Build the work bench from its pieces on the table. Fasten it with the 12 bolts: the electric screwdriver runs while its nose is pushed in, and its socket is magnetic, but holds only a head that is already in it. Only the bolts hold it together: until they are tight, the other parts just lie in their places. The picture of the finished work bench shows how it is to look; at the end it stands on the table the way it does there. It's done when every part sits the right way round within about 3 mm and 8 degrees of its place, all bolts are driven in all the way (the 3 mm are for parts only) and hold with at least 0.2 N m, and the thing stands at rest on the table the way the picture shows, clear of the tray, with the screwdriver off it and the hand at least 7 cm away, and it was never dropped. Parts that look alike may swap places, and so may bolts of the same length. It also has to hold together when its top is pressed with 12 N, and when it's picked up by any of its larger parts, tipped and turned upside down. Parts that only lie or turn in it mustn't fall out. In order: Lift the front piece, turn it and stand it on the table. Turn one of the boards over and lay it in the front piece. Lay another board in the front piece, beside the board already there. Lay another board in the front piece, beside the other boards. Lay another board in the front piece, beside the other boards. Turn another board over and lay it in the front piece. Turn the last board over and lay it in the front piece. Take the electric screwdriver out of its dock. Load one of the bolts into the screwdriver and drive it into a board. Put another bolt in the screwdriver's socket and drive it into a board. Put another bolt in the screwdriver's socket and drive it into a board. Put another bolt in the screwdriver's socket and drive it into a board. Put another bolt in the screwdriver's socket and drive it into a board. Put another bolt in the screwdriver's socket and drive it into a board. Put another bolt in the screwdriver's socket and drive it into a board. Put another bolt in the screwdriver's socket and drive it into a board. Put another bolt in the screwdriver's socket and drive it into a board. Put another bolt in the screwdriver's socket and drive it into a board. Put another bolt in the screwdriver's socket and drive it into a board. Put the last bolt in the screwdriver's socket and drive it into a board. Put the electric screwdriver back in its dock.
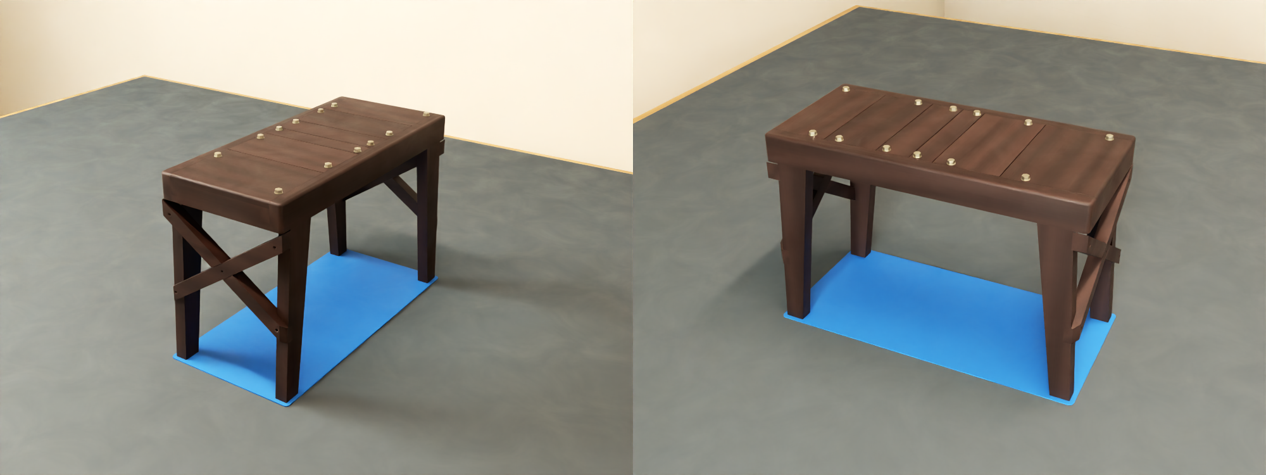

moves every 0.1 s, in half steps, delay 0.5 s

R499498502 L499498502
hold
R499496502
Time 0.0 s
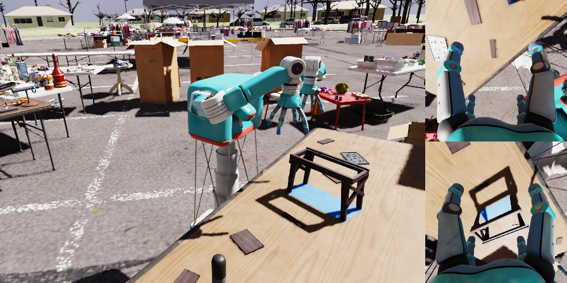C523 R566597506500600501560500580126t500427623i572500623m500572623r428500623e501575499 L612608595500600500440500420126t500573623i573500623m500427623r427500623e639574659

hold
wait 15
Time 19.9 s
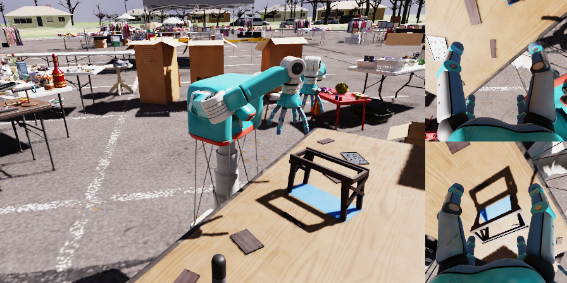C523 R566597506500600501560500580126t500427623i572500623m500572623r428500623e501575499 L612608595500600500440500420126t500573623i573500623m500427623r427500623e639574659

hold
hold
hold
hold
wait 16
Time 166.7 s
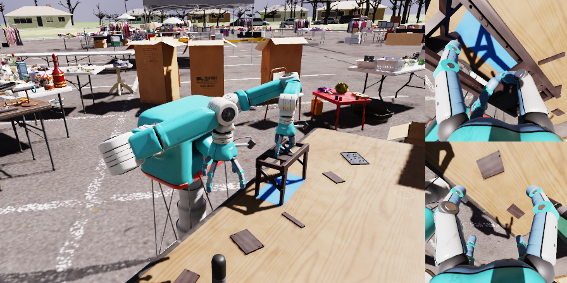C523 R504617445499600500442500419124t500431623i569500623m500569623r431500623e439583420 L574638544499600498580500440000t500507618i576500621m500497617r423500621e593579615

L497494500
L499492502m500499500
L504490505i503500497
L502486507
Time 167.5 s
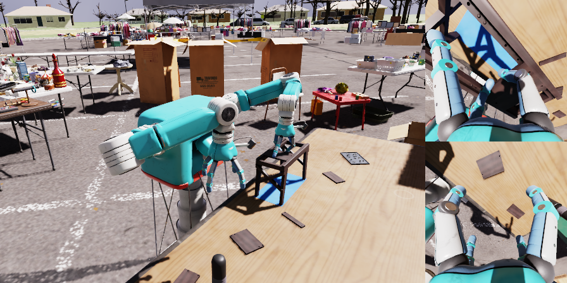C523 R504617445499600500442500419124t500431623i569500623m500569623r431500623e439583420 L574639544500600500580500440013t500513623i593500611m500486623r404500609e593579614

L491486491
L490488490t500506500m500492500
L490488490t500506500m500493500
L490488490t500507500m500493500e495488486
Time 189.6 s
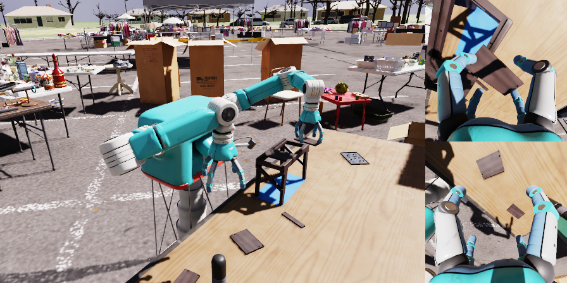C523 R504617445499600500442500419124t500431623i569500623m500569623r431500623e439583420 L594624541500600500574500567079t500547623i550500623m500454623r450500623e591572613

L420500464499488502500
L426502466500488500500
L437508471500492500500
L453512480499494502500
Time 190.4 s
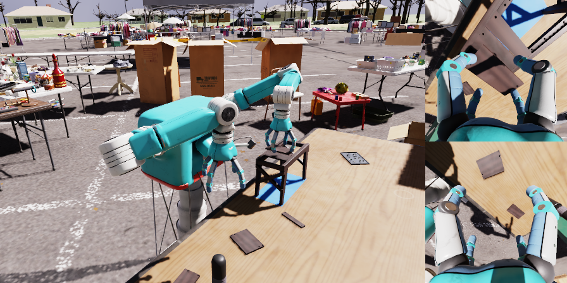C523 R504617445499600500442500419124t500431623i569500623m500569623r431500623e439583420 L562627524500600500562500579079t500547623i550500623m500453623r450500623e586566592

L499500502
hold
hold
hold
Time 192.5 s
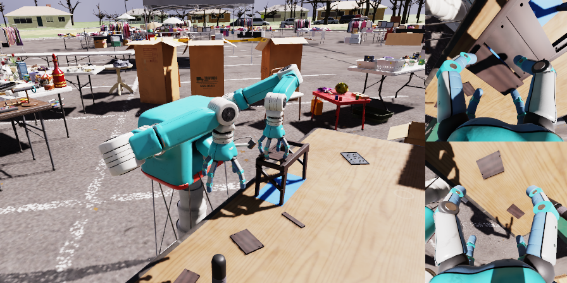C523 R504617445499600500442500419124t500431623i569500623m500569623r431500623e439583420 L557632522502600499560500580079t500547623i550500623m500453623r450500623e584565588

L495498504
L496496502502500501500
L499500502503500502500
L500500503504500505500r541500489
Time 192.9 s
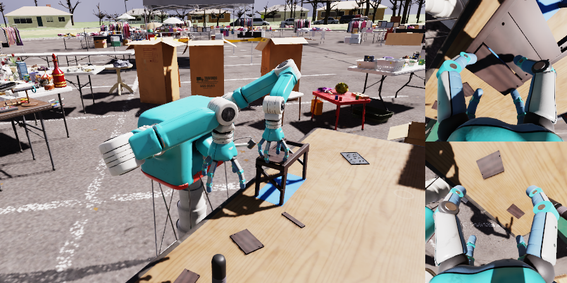C523 R504617445499600500442500419124t500431623i569500623m500569623r431500623e439583420 L557635522504600498560500580079t500547623i550500623m500453623r450500623e582562587

L502500501504500505500
hold
L500498500
L499498502
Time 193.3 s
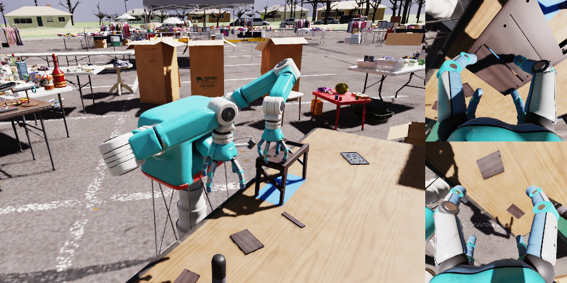C523 R504617445499600500442500419124t500431623i569500623m500569623r431500623e439583420 L557636522503600499560499580079t500547623i550500623m500453623r450500623e581561586

L499498502t500510500i467500494m500490500r533500494
Lt500515500i473500498m500485500r527500498
Li475500499r525500499
Li478500500m500492500r523500500
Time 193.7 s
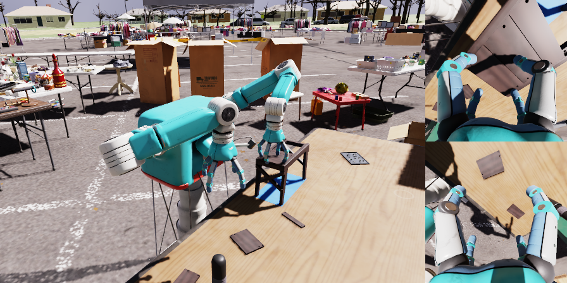C523 R504617445499600500442500419124t500431623i569500623m500569623r431500623e439583420 L557636522500600501560499580079t500547623i550500623m500453623r450500623e582562586

Li480500500r520500500
Li483500499r518500499
Li485500499r516500499
Li487500499r513500499
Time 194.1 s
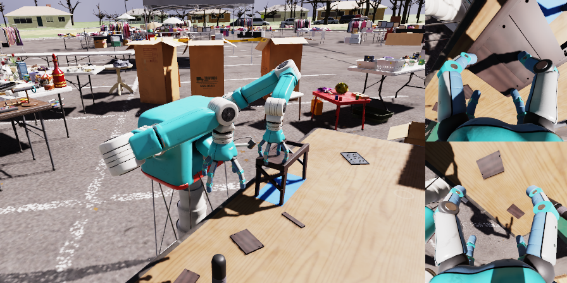C523 R504617445499600500442500419124t500431623i569500623m500569623r431500623e439583420 L557636522500600501560499580104t500559623i550500624m500442623r450500624e582562586

Li490500499r511500499
Li492500499r508500499
Li495500499r506500499
Li497500500r504500500
Li499500500r501500500
Li502500500r499500500
Li504500500r497500500
Li506500499r494500499
Li509500499r492500499
Li511500498r490500498
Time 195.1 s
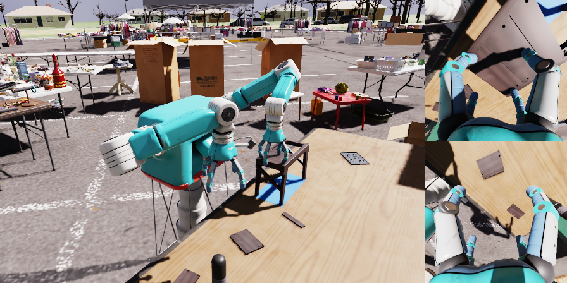C523 R504617445499600500442500419124t500431623i569500623m500569623r431500623e439583420 L557636522500600501560499580109t500561623i550500625m500438623r450500625e582562586

Li513500498r487500498
Li516500498r485500498
Li507500499r493500499
Li501500500r499500500
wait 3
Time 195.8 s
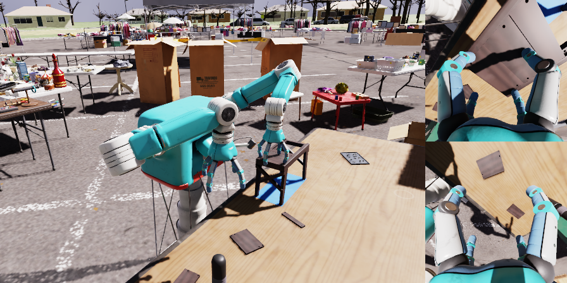C523 R504617445499600500442500419124t500431623i569500623m500569623r431500623e439583420 L557636522500600501560499580109t500561623i559500623m500438623r441500623e582562586

hold
hold
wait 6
Lt500502500i501500500m500498500r499500500
L500490500
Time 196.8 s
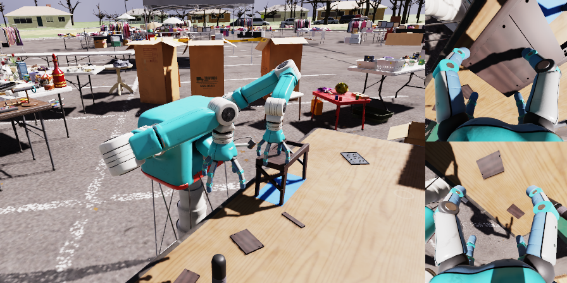C523 R504617445499600500442500419124t500431623i569500623m500569623r431500623e439583420 L557636522500600501560499580110t500562623i562500623m500438623r438500623e582562586

L500482500t500504500i503500500m500496500r496500500
L499470502t500504500i504500500m500496500r495500500
L496464502r497500500
L497468500t500503500i504500500m500497500r497500500
L500476500
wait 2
L499496502
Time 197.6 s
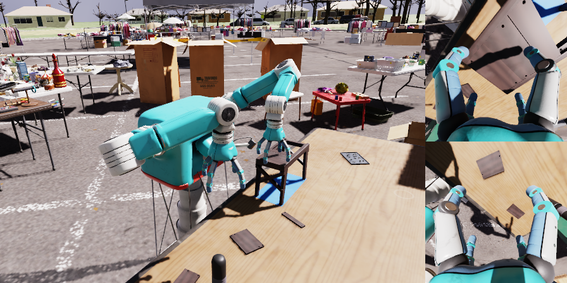C523 R504617445499600500442500419124t500431623i569500623m500569623r431500623e439583420 L557632522500600501560499580119t500566623i566500623m500434623r434500623e581560588

hold
hold
hold
hold
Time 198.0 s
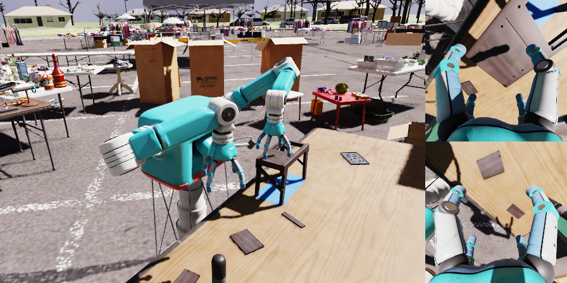C523 R504617445499600500442500419124t500431623i569500623m500569623r431500623e439583420 L557629522500600501560499580123t500569623i569500623m500431623r431500623e581559588

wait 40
L498496499
L500496493
L506496482500502500500
L512498469500506500500
L517500453500508500500t500499500i499500500m500501500r501500500
L523500438500510500500
L527502426500512500500
L529502422500512500500i499500500
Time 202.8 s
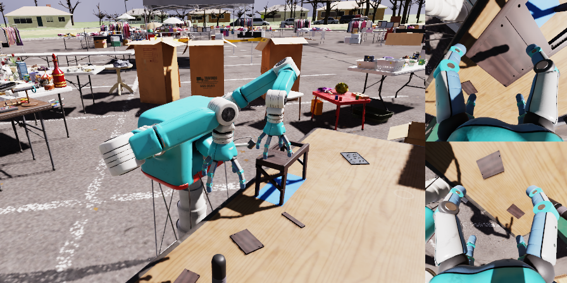C523 R504617445499600500442500419124t500431623i569500623m500569623r431500623e439583420 L558629521500600501560499580123t500569623i569500623m500431623r431500623e581560587

L529508427498512499500t500499500
L524520436498512499500
L519536447498512499500
L515552459498512499500
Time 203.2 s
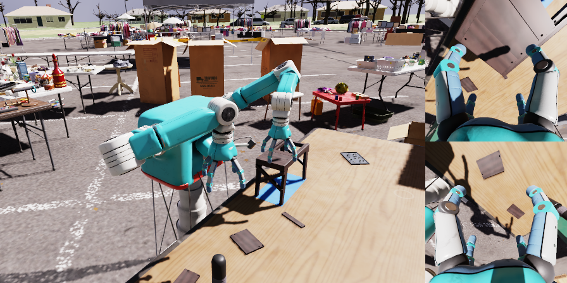C523 R504617445499600500442500419124t500431623i569500623m500569623r431500623e439583420 L563629509500600501565499576122t500568623i568500623m500432623r432500623e579564576

L511566471498512499500m500501500r501500500
L508578479497512500500
L506584482499512502500
L505584484500512500500
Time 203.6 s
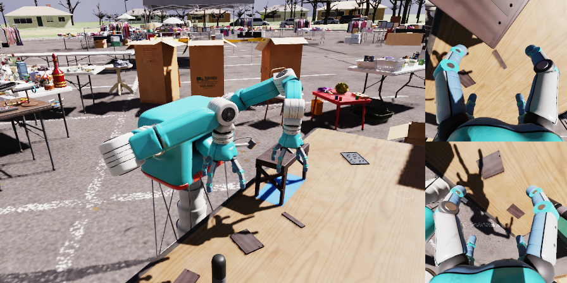C523 R504617445499600500442500419124t500431623i569500623m500569623r431500623e439583420 L569633494500600501572499569121t500567623i567500623m500432623r433500623e576572564

L503580485498512499500
L504574488498510499500
L503566490498508499500
L501554491500506500500
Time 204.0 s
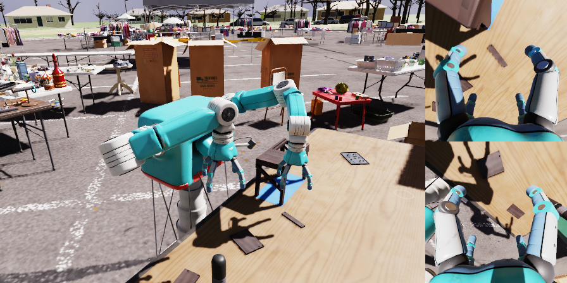C523 R504617445499600500442500419124t500431623i569500623m500569623r431500623e439583420 L571649487499600500578500562119t500567623i567500623m500433623r433500623e576583558

L501538496500504500500
L500524500
L499512502
hold
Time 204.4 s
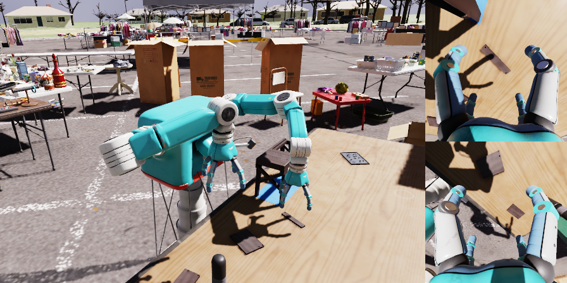C523 R504617445499600500442500419124t500431623i569500623m500569623r431500623e439583420 L572667484500600500583500556119t500567623i567500623m500434623r434500623e575594553

hold
hold
hold
hold
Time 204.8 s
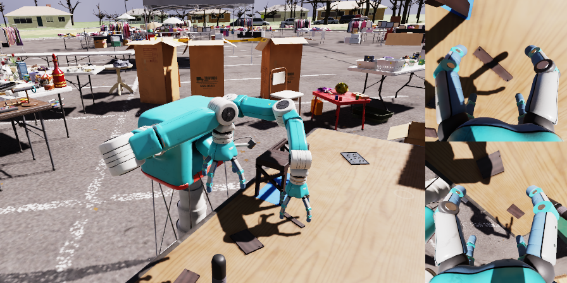C523 R504617445499600500442500419124t500431623i569500623m500569623r431500623e439583420 L573675483499600500584500553119t500567623i567500623m500434623r434500623e574599552

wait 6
L499502502
L498508503
L496518502
L496526502
L498526503
L498520503
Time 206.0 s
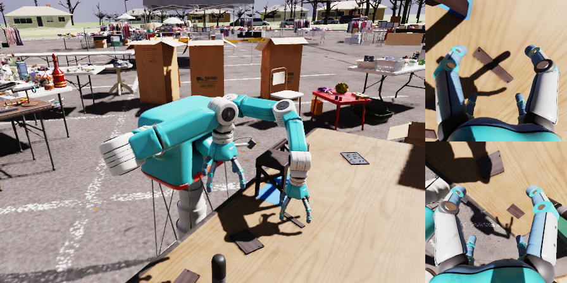C523 R504617445499600500442500419124t500431623i569500623m500569623r431500623e439583420 L573675483500600500584500554119t500567623i567500623m500434623r434500623e574599552

L499512502
L498508499
hold
hold
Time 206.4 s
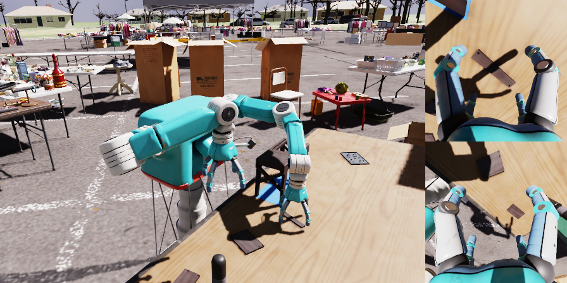C523 R504617445499600500442500419124t500431623i569500623m500569623r431500623e439583420 L572680483499600500584500554119t500567623i567500623m500434623r434500623e574602552

L499498502
hold
hold
L499496502t500494500i494500500m500506500r506500500
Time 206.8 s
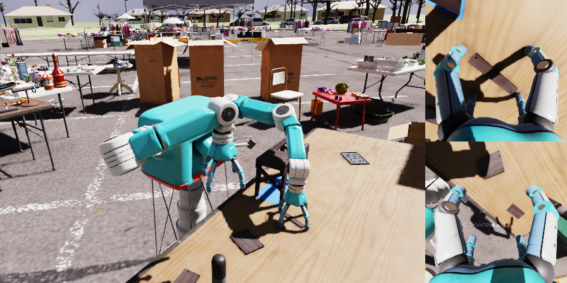C523 R504617445499600500442500419124t500431623i569500623m500569623r431500623e439583420 L572684483499600500584500554119t500567623i567500623m500434623r434500623e574604551

Lt500488500i488500500m500512500r512500500
L499494502i488500500m500512500r512500500
Lt500492500i488500500m500512500r512500500
Lt500495500i495500500m500510500r506500500
Lt500496500i501500500m500505500r500500501
Lt500495500m500504500
Lt500500501i497500501r504500501
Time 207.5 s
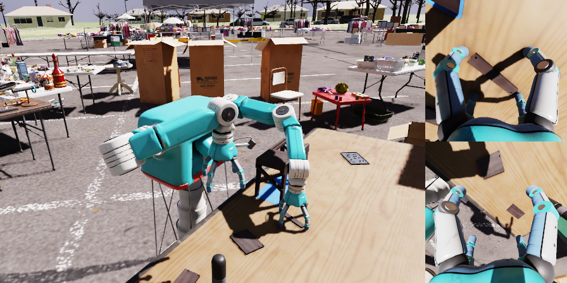C523 R504617445499600500442500419124t500431623i569500623m500569623r431500623e439583420 L572684483500600500584500554104t500559623i560500623m500441623r440500623e574604551

Li490500501m500508500r511500501
Lt500498501i483500501m500514499r517500500
Lt500494500i480500500m500515498r520500499
hold
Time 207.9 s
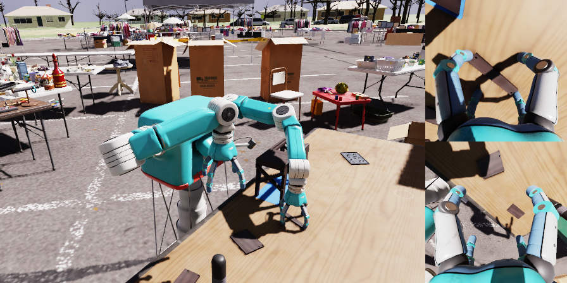C523 R504617445499600500442500419124t500431623i569500623m500569623r431500623e439583420 L572683484499600500584500554087t500552623i558500623m500451623r442500623e574604551

Lt500498500i484500500m500503500r516500500
Lt500504500i490500500m500494501r509500500
Lt500497499i487500499m500501500r512500499
Lt500495499i485500499m500504499r514500499
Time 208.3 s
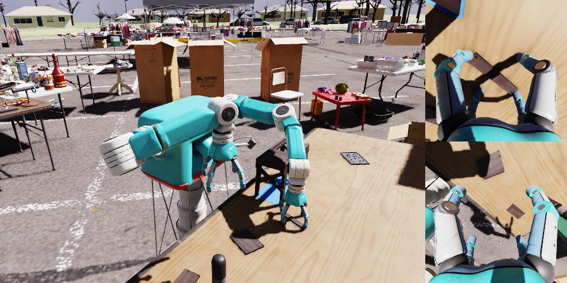C523 R504617445499600500442500419124t500431623i569500623m500569623r431500623e439583420 L572683484499600500584500554077t500551624i556500623m500460623r445500623e574603551

Lt500500499i496500500m500490501r502500500
Lt500501500i495500500r503500500
L499502502t500502500i494500500
L500500503i493500500m500494500r504500500
